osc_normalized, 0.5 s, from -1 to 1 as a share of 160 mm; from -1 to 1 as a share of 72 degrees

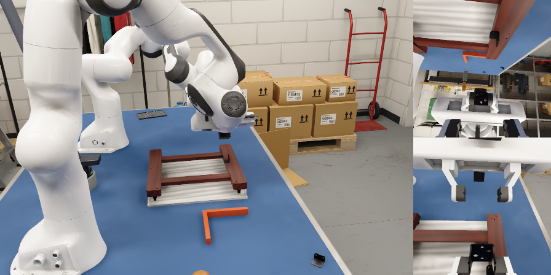R 483 -15 193, 0 85 -53, 100 0 0, 23. L 482 67 216, 1 -84 -55, 100 5 -7, 43. Camera 319 -1138 618, 9 92 -38, 99 -11 -3

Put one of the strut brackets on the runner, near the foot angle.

[0.073, 0.213, -0.116, -0.231, 0.009, -0.006, 0.51, 0.071, 0.514, -0.125, 0.127, 0.147, 0.117, 0.20]
